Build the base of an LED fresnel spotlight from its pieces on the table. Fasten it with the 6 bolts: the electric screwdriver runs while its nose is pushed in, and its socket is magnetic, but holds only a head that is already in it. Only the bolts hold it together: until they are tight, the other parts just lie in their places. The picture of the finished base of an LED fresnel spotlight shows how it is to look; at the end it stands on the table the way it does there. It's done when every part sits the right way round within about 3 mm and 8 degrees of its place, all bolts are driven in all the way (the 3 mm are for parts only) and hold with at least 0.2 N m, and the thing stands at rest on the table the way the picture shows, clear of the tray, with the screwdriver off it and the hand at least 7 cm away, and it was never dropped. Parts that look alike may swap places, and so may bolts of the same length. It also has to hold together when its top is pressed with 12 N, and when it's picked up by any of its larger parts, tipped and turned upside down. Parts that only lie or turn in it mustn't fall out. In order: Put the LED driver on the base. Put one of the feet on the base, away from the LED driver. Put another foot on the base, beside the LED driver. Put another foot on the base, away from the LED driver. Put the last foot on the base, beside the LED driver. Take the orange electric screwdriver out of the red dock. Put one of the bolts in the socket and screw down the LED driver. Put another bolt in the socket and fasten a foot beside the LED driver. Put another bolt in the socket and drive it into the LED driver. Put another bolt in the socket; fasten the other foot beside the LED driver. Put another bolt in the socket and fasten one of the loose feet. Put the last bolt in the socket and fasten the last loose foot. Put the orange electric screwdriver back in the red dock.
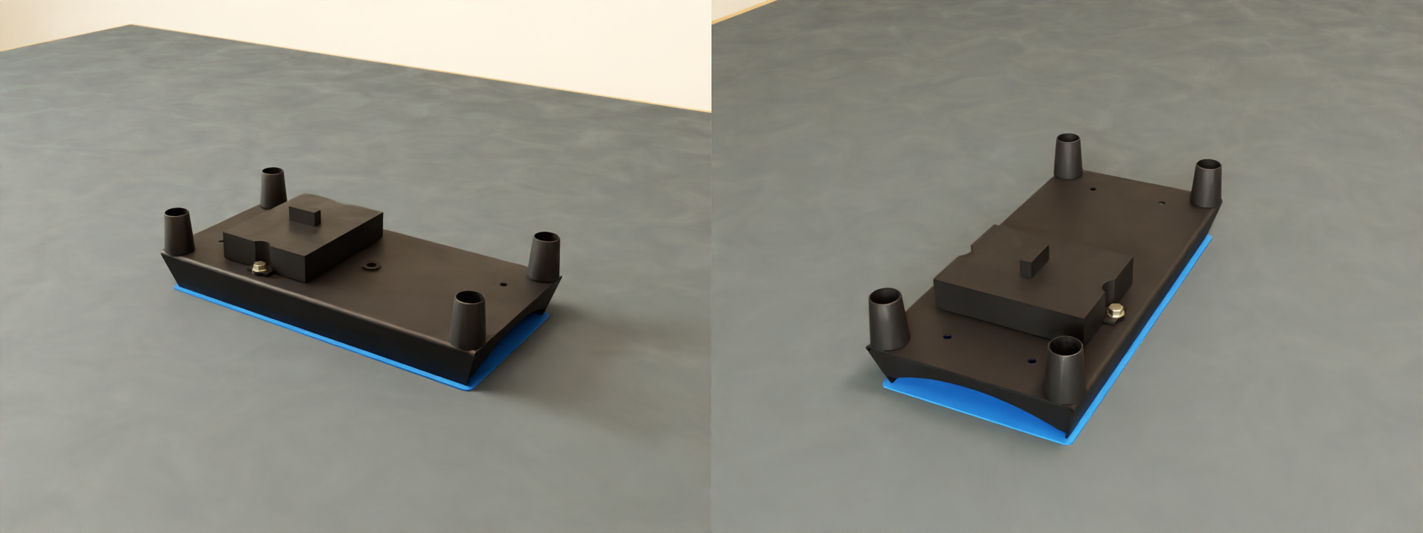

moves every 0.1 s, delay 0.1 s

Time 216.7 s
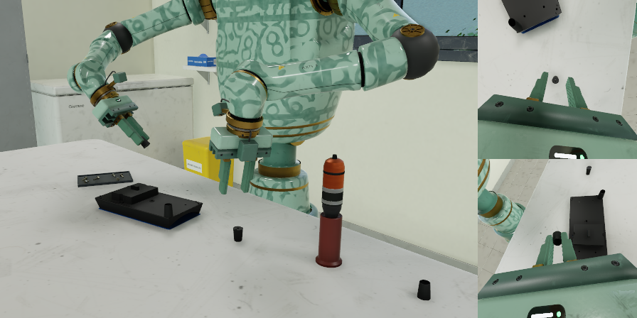C515 R441563533562574475465497406016e410498615 L500576471490598515594505533036e575506460

R481523497511502536500 L504519494491508495500
R483522499514503533500 L502510500
R486522501515503528500 L501504501
R490518502513503520500
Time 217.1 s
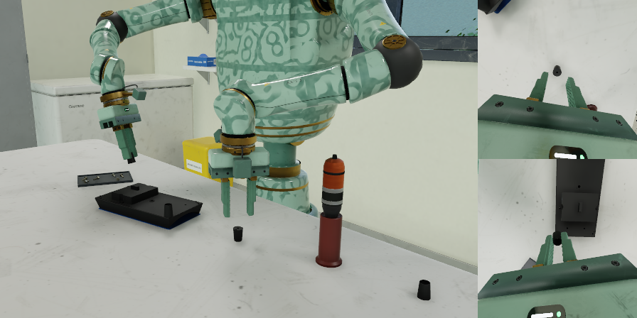C515 R434573531519597486466493406016e409491604 L502584466500600500598500519036e571510461

R495513501508502511500
R498507501504501505500
hold
R501500501
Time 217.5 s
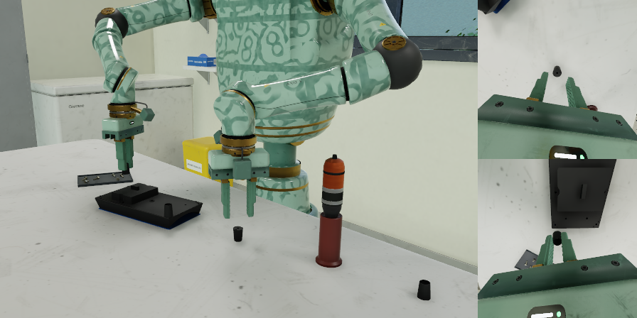C515 R431579531499600498464498407016e412490593 L502585466500600500598500519036e570510461

hold
hold
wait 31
R501501500
R502502500
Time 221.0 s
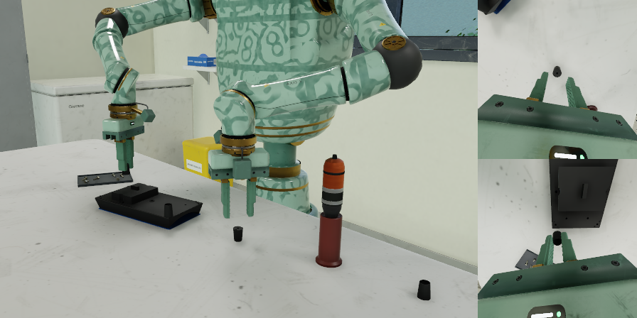C515 R431579531499600499464498407016e412491593 L502585466500600500598500519036e570510461

R504505499
R506507498501500499500
R506508498
R504508499
